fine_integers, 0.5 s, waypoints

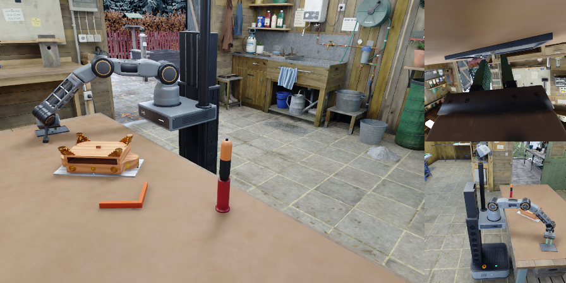R 568 -308 37, -28 -76 -58, 94 -34 -1, 23. Base. Camera 927 1250 549, -65 -66 -39, -72 69 3
56773,-30772,3678,19742,13853,-10161,2305,0,0,0

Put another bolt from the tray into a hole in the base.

56778,-30801,3864,18913,13269,-11064,2305,24,0,-1
